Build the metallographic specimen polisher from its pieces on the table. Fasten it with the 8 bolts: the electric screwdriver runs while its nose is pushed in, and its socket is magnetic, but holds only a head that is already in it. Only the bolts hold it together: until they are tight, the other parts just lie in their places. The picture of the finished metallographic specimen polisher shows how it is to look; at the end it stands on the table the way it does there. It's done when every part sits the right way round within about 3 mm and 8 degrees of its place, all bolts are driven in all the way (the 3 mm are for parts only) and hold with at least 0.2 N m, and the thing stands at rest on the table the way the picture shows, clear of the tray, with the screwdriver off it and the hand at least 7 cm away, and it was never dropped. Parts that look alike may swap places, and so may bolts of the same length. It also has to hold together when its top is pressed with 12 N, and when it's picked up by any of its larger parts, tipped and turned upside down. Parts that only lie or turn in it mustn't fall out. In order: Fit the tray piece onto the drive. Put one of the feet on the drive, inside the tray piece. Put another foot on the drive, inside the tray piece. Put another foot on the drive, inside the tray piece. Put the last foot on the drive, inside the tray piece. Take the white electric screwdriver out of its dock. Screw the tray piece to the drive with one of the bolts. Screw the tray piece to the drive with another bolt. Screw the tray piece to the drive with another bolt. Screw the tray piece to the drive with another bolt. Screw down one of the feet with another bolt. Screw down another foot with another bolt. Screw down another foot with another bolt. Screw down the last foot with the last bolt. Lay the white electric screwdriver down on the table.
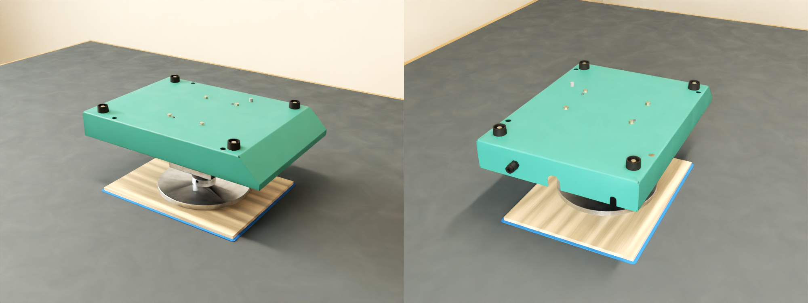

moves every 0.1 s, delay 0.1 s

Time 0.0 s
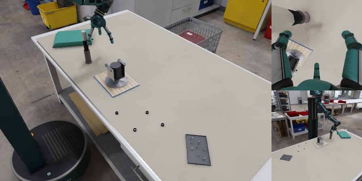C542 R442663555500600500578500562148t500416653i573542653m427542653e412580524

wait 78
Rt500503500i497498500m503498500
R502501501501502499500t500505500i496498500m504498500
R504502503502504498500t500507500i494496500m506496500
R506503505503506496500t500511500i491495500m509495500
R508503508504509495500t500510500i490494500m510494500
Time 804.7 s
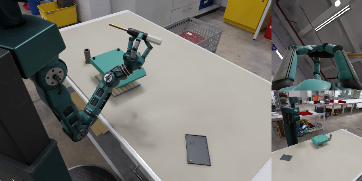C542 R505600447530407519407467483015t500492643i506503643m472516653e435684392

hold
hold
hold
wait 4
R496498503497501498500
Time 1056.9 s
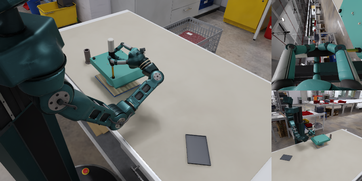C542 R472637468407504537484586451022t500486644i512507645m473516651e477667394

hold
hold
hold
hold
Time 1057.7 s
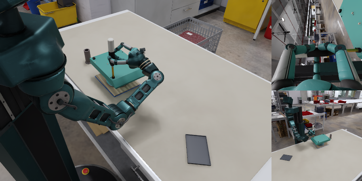C542 R472637468407504537484586451022t500486644i512507645m473516651e477667394

hold
hold
hold
hold
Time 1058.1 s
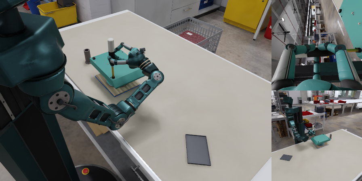C542 R472637468407504537484586451022t500486644i512507645m473516651e477667394

hold
hold
hold
hold
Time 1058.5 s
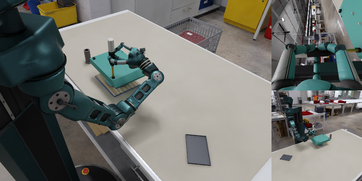C542 R472637468407504537484586451022t500486644i512507645m473516651e477667394

hold
hold
hold
hold
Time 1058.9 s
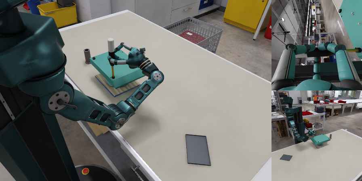C542 R472637468407504537484586451022t500486644i512507645m473516651e477667394

hold
hold
hold
hold
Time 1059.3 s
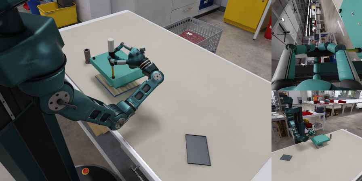C542 R472637468407504537484586451022t500486644i512507645m473516651e477667394

hold
hold
hold
hold
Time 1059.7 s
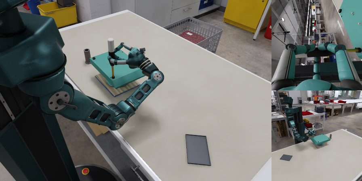C542 R472637468407504537484586451022t500486644i512507645m473516651e477667394

hold
R500503500
R500500500
R501496500
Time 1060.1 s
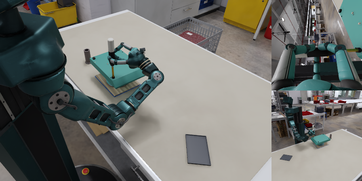C542 R472637468407504537484586451022t500487644i512507645m473516651e477667394

R502492500
R504488499499500498500
R507483498497501496500t500508496
R509485496496502494500
